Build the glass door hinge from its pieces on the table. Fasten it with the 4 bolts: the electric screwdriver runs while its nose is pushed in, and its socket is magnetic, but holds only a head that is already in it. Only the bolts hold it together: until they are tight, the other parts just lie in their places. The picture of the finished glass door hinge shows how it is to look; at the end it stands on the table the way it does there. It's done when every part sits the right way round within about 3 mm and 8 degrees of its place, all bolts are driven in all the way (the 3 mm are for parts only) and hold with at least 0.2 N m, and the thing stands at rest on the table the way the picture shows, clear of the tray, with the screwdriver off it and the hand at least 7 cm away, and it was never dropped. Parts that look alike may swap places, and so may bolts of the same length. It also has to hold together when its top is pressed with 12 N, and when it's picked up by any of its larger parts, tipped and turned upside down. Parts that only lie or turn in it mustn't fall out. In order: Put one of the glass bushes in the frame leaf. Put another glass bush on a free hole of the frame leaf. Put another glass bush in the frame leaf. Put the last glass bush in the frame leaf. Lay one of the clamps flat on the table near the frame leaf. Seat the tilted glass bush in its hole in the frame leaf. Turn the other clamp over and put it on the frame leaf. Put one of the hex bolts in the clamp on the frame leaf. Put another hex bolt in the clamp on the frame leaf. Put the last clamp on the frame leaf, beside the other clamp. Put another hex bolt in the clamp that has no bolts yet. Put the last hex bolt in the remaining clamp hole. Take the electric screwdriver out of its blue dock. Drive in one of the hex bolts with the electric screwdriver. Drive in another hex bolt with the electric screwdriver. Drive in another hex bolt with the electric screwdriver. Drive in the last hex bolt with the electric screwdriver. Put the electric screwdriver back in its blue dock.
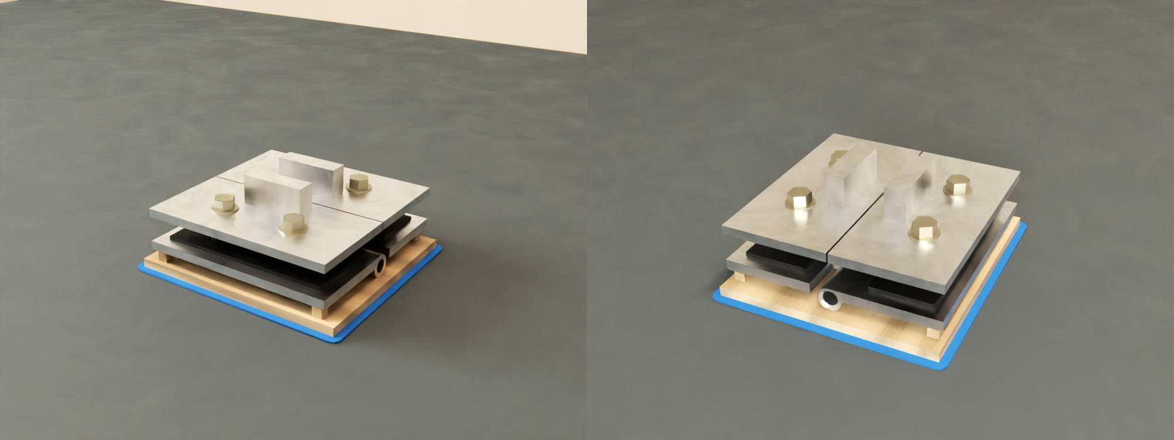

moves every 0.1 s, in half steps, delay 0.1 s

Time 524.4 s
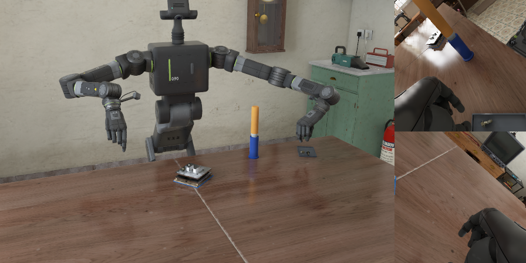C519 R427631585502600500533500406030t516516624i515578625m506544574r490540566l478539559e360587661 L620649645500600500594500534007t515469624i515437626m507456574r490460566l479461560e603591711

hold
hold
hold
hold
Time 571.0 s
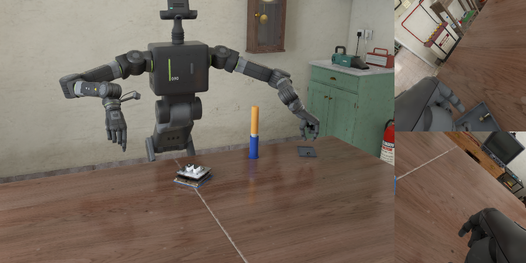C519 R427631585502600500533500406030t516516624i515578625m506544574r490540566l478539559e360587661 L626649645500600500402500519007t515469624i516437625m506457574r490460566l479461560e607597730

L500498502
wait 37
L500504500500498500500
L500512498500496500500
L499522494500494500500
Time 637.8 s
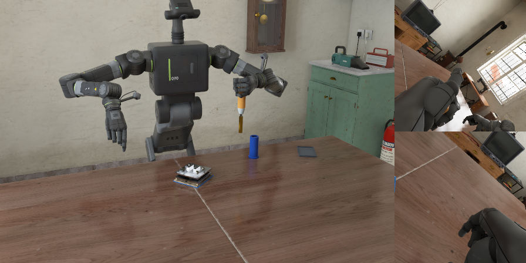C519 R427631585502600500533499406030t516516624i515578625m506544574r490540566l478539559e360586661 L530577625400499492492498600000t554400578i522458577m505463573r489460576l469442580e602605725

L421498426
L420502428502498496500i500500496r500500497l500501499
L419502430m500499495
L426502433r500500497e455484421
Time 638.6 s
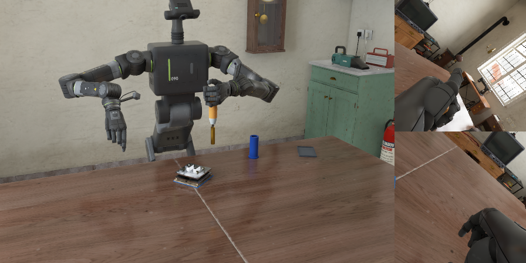C519 R427631585502600500533499406030t516516624i515578625m506544574r490540566l478539559e360586661 L498581596400500492492498600000t554400578i522459576m505464572r489461575l470444580e582604690

L463538466e456514471
L468536470m500499495r500500497
L474528476
L481520484r500500497
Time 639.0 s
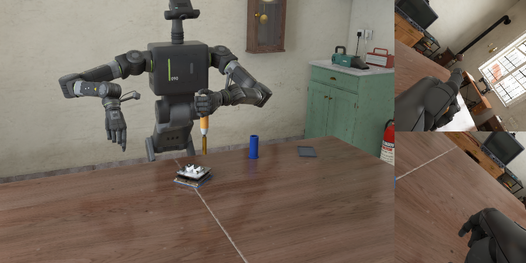C519 R427631585502600500533499406030t516516624i515578625m506544574r490540566l478539559e360586661 L491588589400500492492497600000t554400578i521460575m505465571r489462574l470445580e573608685

L488516492l500501499
L496508498501500498500r500500497
Lm500499495
hold
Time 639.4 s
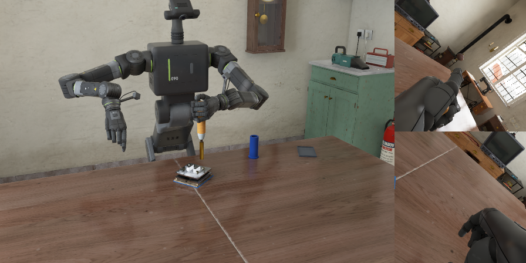C519 R427631585502600500533499406030t516516624i515578625m506544574r490540566l478539559e360586661 L490591588400500492492497600000t554400578i521460575m505465571r489463574l470445579e570609684

Lr500500497
L501496503499500497500
hold
Lr500500497
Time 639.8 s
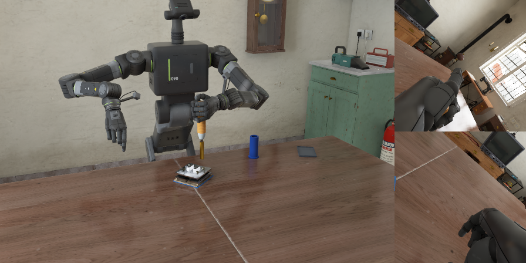C519 R427631585502600500533499406030t516516624i515578625m506544574r490540566l478539559e360586661 L490591588400501492492497600000t554400578i521460575m505465570r489463573l470445579e570609684

hold
hold
Li501499495m500498495
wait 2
Li500499495r500500496l500501499
hold
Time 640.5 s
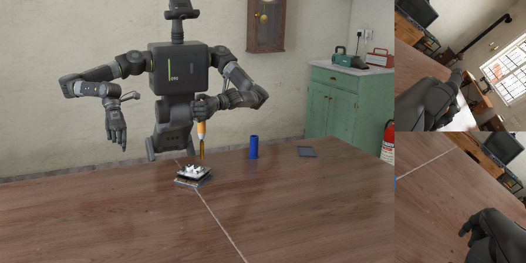C519 R427631585502600500533499406030t516516624i515578625m506544574r490540566l478539559e360586661 L490591588400501492492497600000t554400578i522461574m505465570r489463573l470445579e571609684

hold
Li500499495
Lm500498495
hold
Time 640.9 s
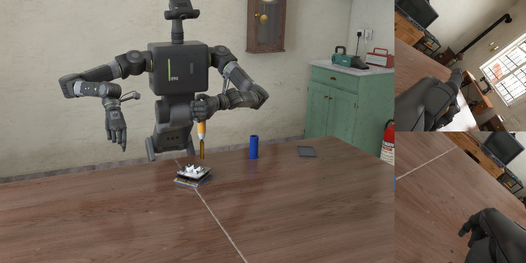C519 R427631585502600500533499406030t516516624i515578625m506544574r490540566l478539559e360586661 L490591588400501492492497600000t554400578i522461574m505466570r489464573l470446579e571609684

hold
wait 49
L503498504
L504504504
L505510507
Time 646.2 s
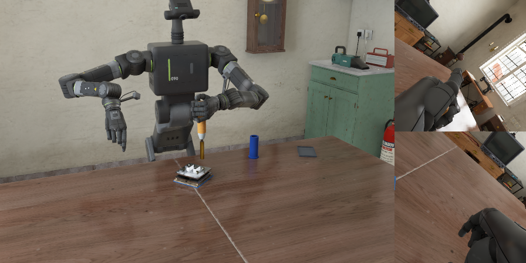C519 R427631585502600500533499406030t516516624i515578625m506544574r490540566l478539559e360586661 L490591588400501492492497600000t554400578i522461574m505466570r489464572l470446579e571609684

L507516508
L507518508
L506520505
L504516504499500497500
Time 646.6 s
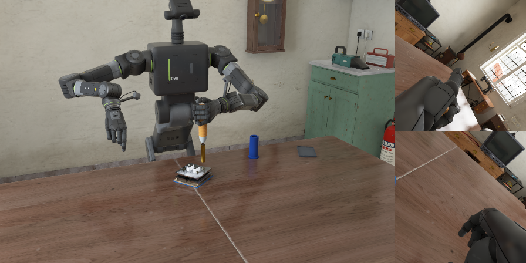C519 R427631585502600500533499406030t516516624i515578625m506544574r490540566l478539559e360586661 L491596589400501492492497600000t554400578i522461574m505466570r489464572l470446579e570612686

L504510506
hold
L503498504
hold
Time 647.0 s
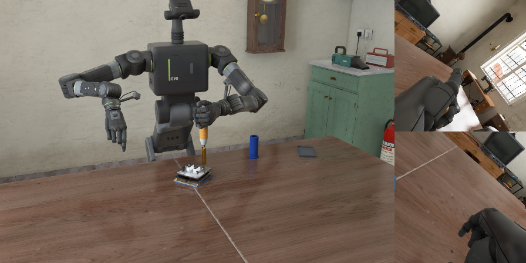C519 R427631585502600500533499406030t516516624i515578625m506544574r490540566l478539559e360586661 L491597589400502492492498600000t554400578i522461574m505466570r489464572l470446579e570613687

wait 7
L501496503
hold
L499498502
L498500499
L497502496501498498500
L497504496
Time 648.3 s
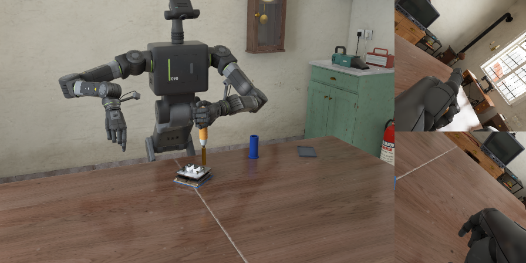C519 R427631585502600500533499406030t516516624i515578625m506544574r490540566l478539559e360586661 L491598589400502492492497600000t554400578i522461574m505466570r489464572l470446579e569614687

L498502499500500500500
L500504500
L500504500
L502506501501500498500
